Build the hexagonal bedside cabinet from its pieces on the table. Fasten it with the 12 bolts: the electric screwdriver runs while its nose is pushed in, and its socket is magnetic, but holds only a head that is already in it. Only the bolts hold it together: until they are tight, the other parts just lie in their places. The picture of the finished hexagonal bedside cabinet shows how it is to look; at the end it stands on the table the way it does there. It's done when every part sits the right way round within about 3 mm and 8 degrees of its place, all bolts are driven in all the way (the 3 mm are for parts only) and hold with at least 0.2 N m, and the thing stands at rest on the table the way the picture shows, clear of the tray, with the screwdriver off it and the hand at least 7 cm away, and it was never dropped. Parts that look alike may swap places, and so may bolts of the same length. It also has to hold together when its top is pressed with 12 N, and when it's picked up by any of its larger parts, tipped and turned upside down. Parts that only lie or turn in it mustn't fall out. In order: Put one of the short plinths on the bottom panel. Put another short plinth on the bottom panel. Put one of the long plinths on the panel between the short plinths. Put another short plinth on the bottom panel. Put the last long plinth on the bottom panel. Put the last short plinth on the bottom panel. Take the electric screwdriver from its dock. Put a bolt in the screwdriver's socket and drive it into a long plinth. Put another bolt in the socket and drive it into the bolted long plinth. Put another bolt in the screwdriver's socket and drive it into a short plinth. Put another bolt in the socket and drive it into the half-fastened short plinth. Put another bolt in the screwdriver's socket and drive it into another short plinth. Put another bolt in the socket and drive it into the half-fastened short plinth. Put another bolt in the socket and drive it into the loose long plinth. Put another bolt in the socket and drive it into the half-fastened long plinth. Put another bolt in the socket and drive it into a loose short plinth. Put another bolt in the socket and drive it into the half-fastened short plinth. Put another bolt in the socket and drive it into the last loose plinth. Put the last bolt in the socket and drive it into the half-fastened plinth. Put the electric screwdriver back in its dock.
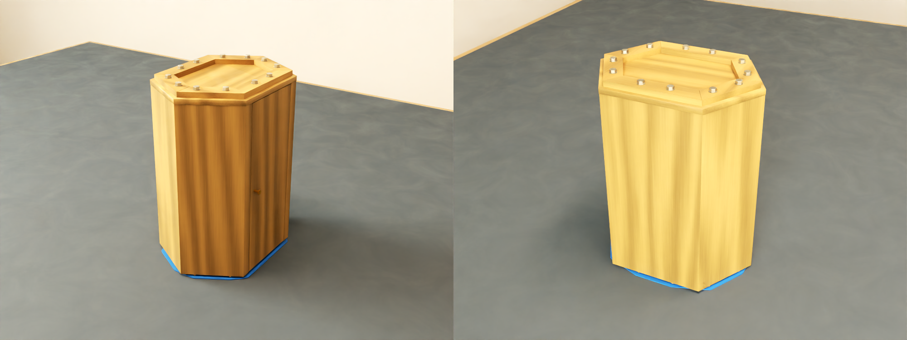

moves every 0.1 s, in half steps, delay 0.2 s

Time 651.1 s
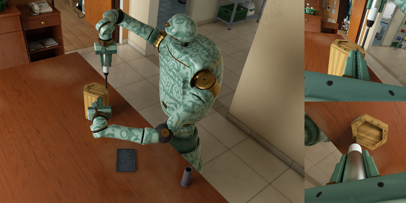C538 R456695570500600500403500475031e462652640 L452720529484500599599499516003e533721475

R500508500
hold
hold
hold
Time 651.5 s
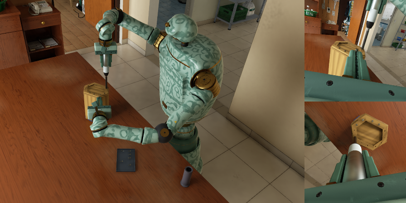C538 R456695569500600500403500475031e462652640 L452720529483500599599500517003e533721475

L500500500
R500508500
hold
hold
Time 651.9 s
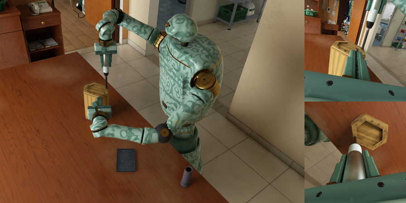C538 R456695569500600500403500475031e462652640 L452720529483500599599499517003e533721475

R500508500
hold
hold
hold
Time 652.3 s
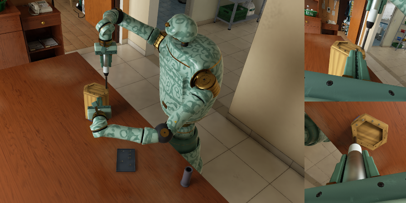C538 R456695569500600500403500475031e462653640 L452720529483500599599499517003e533721475

hold
hold
R502508501
hold
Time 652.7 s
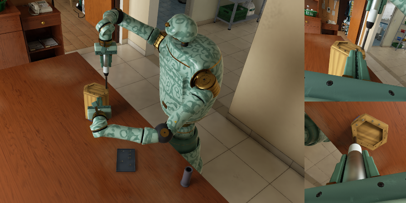C538 R456695569500600500403500475031e462653640 L452720529483500599599499517003e533721475

hold
hold
hold
hold
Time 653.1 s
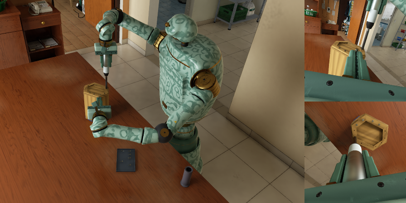C538 R456695570500600500403500474031e462653640 L452720529483500599599499517003e533721475

hold
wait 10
R502500501
R502490501
R502478501
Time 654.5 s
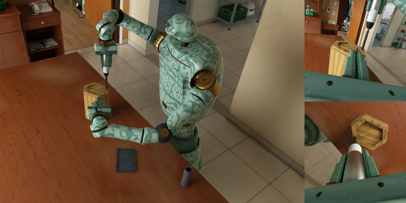C538 R456695570500600500403500475031e462653640 L452720529483500599599499517003e533721475

R500464503
R501442498 L502498507
R502432494 L501498514
R499436489 L498500527
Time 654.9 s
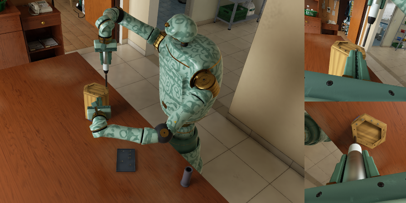C538 R456690570501600500403501475031e463650640 L452720529483500599599499517003e533721475

R493444486 L495500540
R482462475 L494500550
R474480460 L495500553
R471490454 L493502555
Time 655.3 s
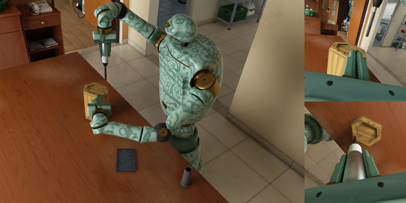C538 R455677567501600500403501475031e467643636 L451720536484500599599499516003e532722477

R471490457 L492502556
R477490468 L493500555
R485494477 L493502552
R492496488 L495502540
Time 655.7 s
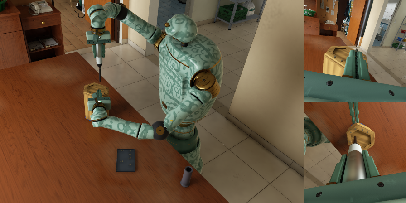C538 R449675558501600500403501475031e468640626 L449720548484500599599499516003e530724482

R498498496 L497500526
L500498513
hold
hold
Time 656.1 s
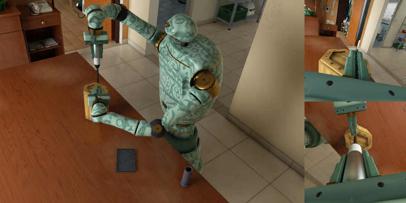C538 R447675556500600500403500475031e469640622 L448721555483500599599499517003e528725486

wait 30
L500492503
L498482506
R502496501 L496478507
L498482506e496500507
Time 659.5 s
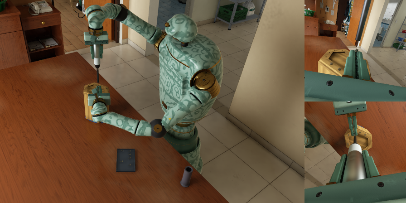C538 R447675556500600500403500475031e469640622 L448720555483500599599499517003e528725486

L500486503
L502488501
L503486500
L502486501
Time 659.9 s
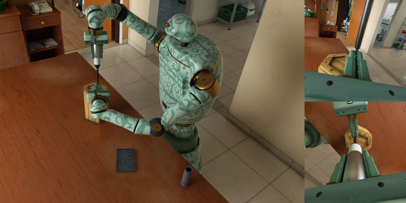C538 R447675556500600500403500475031e469640622 L447717556484500599599499516003e527724487

L502484501
L500484500502500501509
L500486500
hold
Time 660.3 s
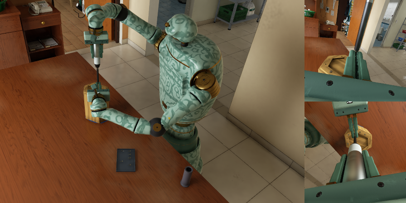C538 R447674556500600500403500475031e469639622 L447715556483501599599499517003e526723487

L502494501503500500500
L502500501
L502502501
L502504501
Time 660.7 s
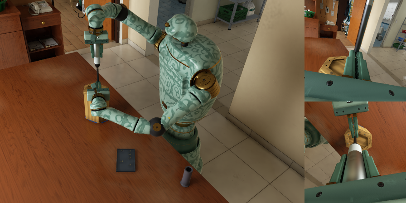C538 R447674556500600500403500475031e469639621 L447714556483501599599499517003e526723487

hold
hold
L502500501
hold
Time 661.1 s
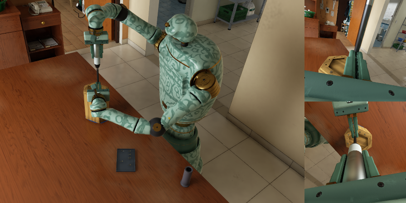C538 R447675556500600500403500475031e469640622 L447715556483500599599499517003e526723487

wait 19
L502498501500500500514
L502498501500500500511
hold
hold
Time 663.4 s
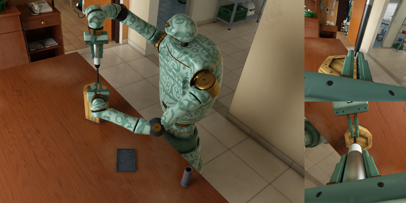C538 R447675556500600500403500475031e469640622 L447715556483500599599499517017e526723487

L501500498
L503500484
L507500467
L513500441
R504498501 L520506423495500496497
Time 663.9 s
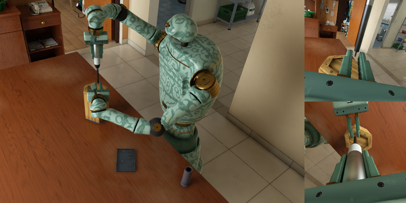C538 R447675556500600500403500475031e469640622 L447715555483500599599499517014e527723487

R507500504 L525516424487498484509
R514504509 L529528438479496472497
R524510518 L534540450470494461497
R533514526 L540546455463492453500
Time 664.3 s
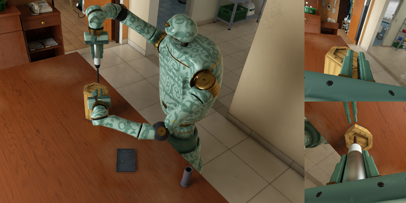C538 R447675556500600500403500475031e468640622 L451717541483505598598495518013e532722478

R536518528 L540548458460488451500
R535520527 L540550458460484451500
R527522520 L540552455461480454500
R518520513 L542554454459478455500
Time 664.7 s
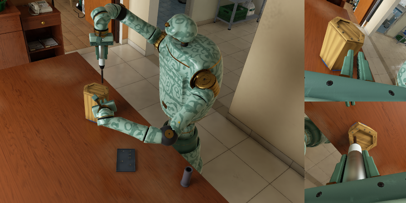C538 R453679560500600500403500475031e467642629 L458726531482534592591470529010e538716466

R509522505 L544556454458476457500
R502522501 L545554456460472458500
R500512500 L543550455460468461500
L542546454459466465500
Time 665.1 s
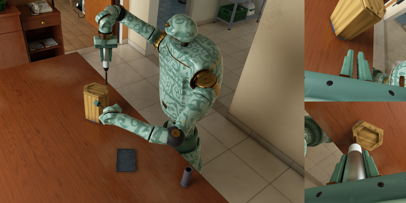C538 R457684563500600500403500475031e465645633 L467738521485564575571454553010e544708458

L543546455456464468500
L542548457456462471500
L539548454457460474500
L538548451457460477500
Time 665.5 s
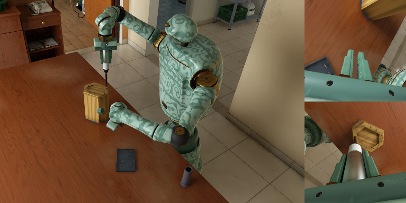C538 R457686563500600500403500475031e464646633 L476749511489587549542459581010e547702454

L537548453457460479500
L533546457460462485500
L527548468468470489500
L521550478478480492500
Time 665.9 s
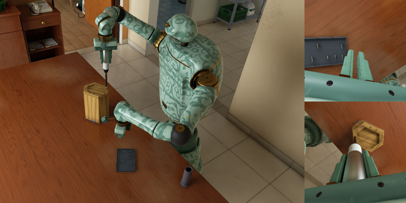C538 R457686563500600500403500475031e464646633 L484759501495598518510483598010e547699453

L513554490488490495500
L506552500
L503538503
L502522501500500500500
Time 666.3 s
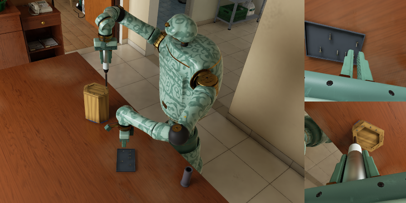C538 R457686563500600500403500475031e464646633 L488770496500600500494500600010e546702455

L502508501
L502502501
hold
hold
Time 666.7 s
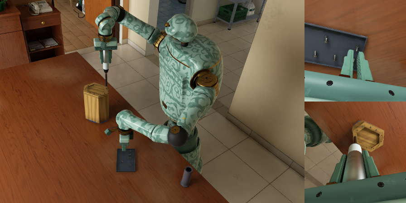C538 R457686563500600500403500475031e464646633 L488776496501600500493500600010e546705456

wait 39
R502498501
R501506498 L499506502
R501516498 L500514503
R501518498 L502516501500502500500
R501514498 L502512501
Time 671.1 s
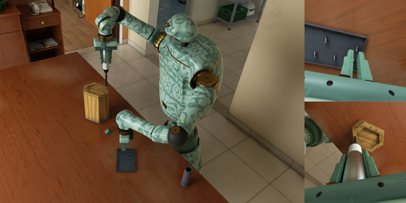C538 R457686563500600500403500475031e464647633 L488776496500600500493500600010e546705456

R503508500 L500510500
R502506501 L501508498
R502504501 L501508498
R502504501 L502508501
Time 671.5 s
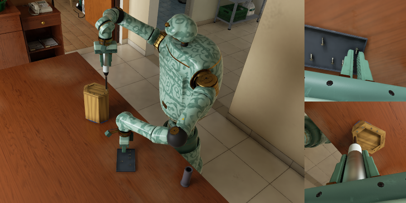C538 R457690563500600500403500475031e463649633 L488780497501600500494500600010e546706457

R502504501e494512500 L500506503
R502506501 L502504501
hold
hold
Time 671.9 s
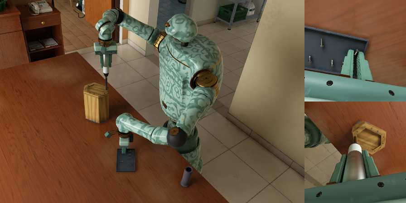C538 R457692563500600500403500475031e462650634 L488781496500600500494500600009e546707457

hold
L502502501500500500497
hold
hold
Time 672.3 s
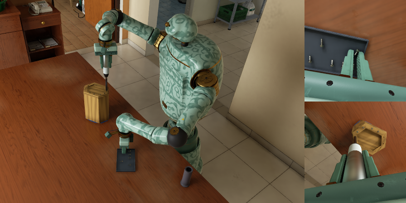C538 R457692563500600500403500475031e462651634 L488781496500600500494500600009e546707457

L501502498500500500497
hold
L501502498
L501502498500500500509
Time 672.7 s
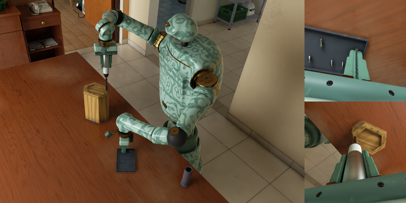C538 R457692563500600500403500475031e462651634 L488781497500600500494500600002e546707457

hold
hold
L501502498
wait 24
R503500500 L501498498
R503504500 L500490500
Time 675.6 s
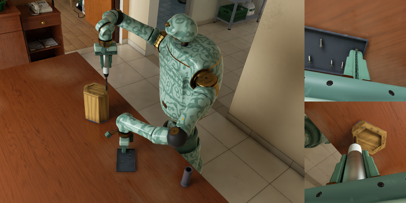C538 R457692563500600500403500475031e462651634 L488781497500600500494500600003e546707457

R500506500 L499476502
R500506500 L497462503503502500500
R502508501 L489454509512510505500
R502512501 L476452519522522508500
